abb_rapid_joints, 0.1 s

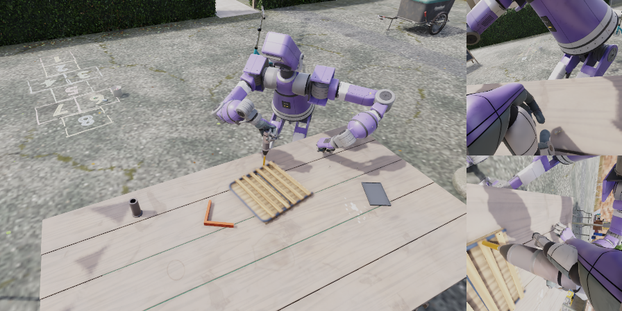R joints 96 19 -45 98 91 -86 -108, 513 72 189, 50 58 -64, -86 43 -28, 0, tips 71 93 79, 21 36 83, 4 38 72, -12 43 47. L joints 110 94 -99 123 -60 76 104, 244 299 28, -30 6 -95, 19 98 0, 5, tips 18 -33 107, 18 -61 108, 6 -43 74, -10 -40 66. Torso joints 314. Base. Camera 1595 383 1063, -69 -33 -64, -43 90 -1
T_ROB_R: MoveAbsJ [96.2,18.8,-45.0,98.2,91.1,-85.8,-108.1], vmax, fine, tool0;
T_ROB_R: g_MoveTo 0.0;
T_ROB_R: Set_thumb [70.7,92.8,78.7];
T_ROB_R: Set_index [20.9,36.0,82.9];
T_ROB_R: Set_middle [4.2,38.0,72.3];
T_ROB_R: Set_ring [-12.3,42.6,47.0];
T_ROB_L: MoveAbsJ [109.6,93.7,-99.0,123.5,-60.4,76.0,104.5], vmax, fine, tool0;
T_ROB_L: g_MoveTo 4.6;
T_ROB_L: Set_thumb [17.7,-32.7,106.8];
T_ROB_L: Set_index [18.1,-61.2,108.1];
T_ROB_L: Set_middle [6.0,-43.4,74.3];
T_ROB_L: Set_ring [-10.0,-39.8,66.5];
Set_torso [313.9];
Set_base [0.0,0.0,0.0];

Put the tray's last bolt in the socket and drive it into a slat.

T_ROB_R: MoveAbsJ [96.4,18.7,-44.9,97.1,91.4,-86.1,-108.8], vmax, fine, tool0;
T_ROB_R: Set_thumb [64.6,95.4,80.7];
T_ROB_R: Set_index [21.0,34.5,76.4];
T_ROB_R: Set_middle [5.4,39.3,65.8];
T_ROB_R: Set_ring [-13.1,45.3,46.4];
T_ROB_L: g_MoveTo 4.3;
T_ROB_L: Set_thumb [17.7,-33.3,106.4];
T_ROB_L: Set_index [17.8,-60.8,108.1];
T_ROB_L: Set_middle [6.0,-43.4,74.4];
T_ROB_L: Set_ring [-10.0,-39.8,66.6];
